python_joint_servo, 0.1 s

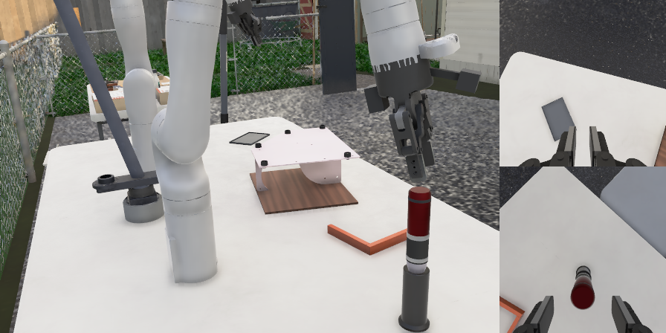R joints 5 13 62 107 -16 55 17, 352 -636 276, 16 -17 -97, -73 -69 0, 60. L joints 11 -2 27 100 1 57 0, 479 450 381, 40 11 -91, 27 -96 0, 14. Camera -79 -1207 510, 28 91 -32, 95 -31 -6
right.servo_j([0.082, 0.220, 1.085, 1.861, -0.287, 0.958, 0.297])
right.gripper.move(0.060)
left.servo_j([0.198, -0.026, 0.473, 1.739, 0.013, 0.993, 0.002])
left.gripper.move(0.014)

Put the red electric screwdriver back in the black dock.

right.servo_j([0.107, 0.204, 1.105, 1.821, -0.259, 1.010, 0.271])
left.servo_j([0.198, -0.027, 0.473, 1.739, 0.012, 0.992, 0.003])
